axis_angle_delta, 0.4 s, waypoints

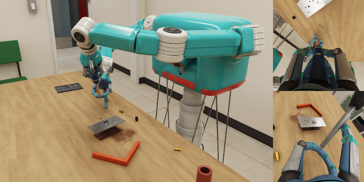R 430 -158 857, 49 71 -50, 73 -65 -20, 0, tips 0 -4 111, 76 0 122, 0 4 110, -75 0 122. L 482 -94 1001, -29 -41 -87, 85 31 -43, 24, tips 0 17 122, 18 0 122, 0 -20 122, -19 0 122. Base. Camera 860 783 1315, -51 -77 -38, -83 55 1

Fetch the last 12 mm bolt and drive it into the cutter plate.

right position: 0.0 0.0 0.0; rotation: -0.47 -0.81 0.36 0.1; gripper: 0.0; thumb: 0.0 0.5 -0.4; index: 0.0 0.0 0.0; middle: 0.0 -0.7 -0.5; ring: 0.0 0.0 0.0
left position: 0.1 0.2 0.6; rotation: -0.79 -0.45 0.42 0.1; gripper: 0.9; thumb: 0.0 -2.8 -2.1; index: -3.8 0.4 -3.2; middle: -0.1 3.8 -3.1; ring: 3.9 0.4 -3.4
base: 0.0 0.0 0.0
